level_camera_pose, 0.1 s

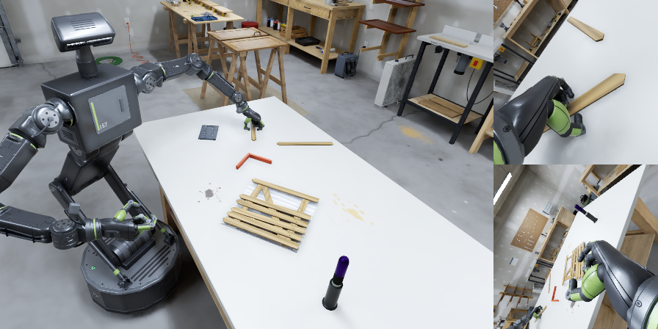R -270 694 710, 52 0 85, 84 21 -51, 25, tips 16 19 106, 16 75 107, 6 44 74, -10 40 66, -22 40 59. L 75 946 1626, 0 100 0, -100 0 0, 23, tips 16 -21 106, 17 -73 107, 6 -44 74, -10 -41 66, -21 -40 59. Base. Camera 942, 2 59 81, 100 -4 0
R432673428552500585584521449025t500500500i500500500m500500500r500500500l500500500 L519737656500600500400500500023t500500500i500500500m500500500r500500500l500500500 B500500500

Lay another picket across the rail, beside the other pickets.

Ri499500500 L519737656499600500400499500018t501496500i501504500m500500498r500500498l500500499
